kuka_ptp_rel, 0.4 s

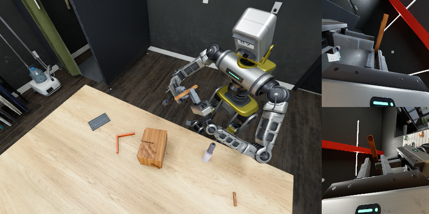R joints 37 29 -42 105 6 34 -16, 445 -15 453, 13 70 70, -12 71 -69, 30. L joints 38 30 -43 111 10 29 -20, 421 7 469, 12 -70 70, 13 71 69, 8. Torso joints 424. Base. Camera 792 388 1000, -29 -55 -78, -86 51 -3

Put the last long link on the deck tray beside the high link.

R: PTP_REL {A1 1.11, A2 -0.92, A3 -0.29, A4 0.04, A5 -0.11, A6 -1.40, A7 0.16}
L: GRIP(0.0)
